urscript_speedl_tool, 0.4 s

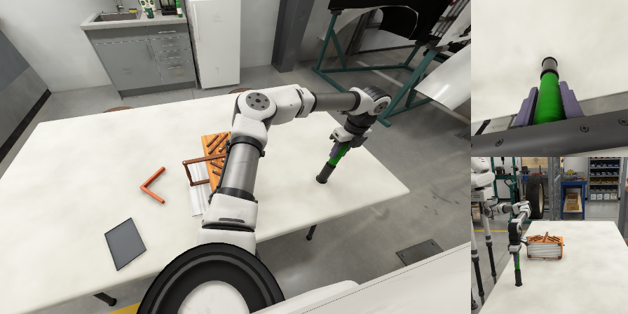R 384 500 448, 0 100 0, 97 0 26, 33. Base. Head -16 49. Camera 669, 0 76 65, 100 0 0

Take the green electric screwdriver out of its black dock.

speedl(in_tool([-0.001, 0.000, -0.092, 0.00, 0.00, 0.00]), a=5)
rq_move(202)
set_base([0.000, 0.000, 0.000])
set_head([0.00, 0.00])
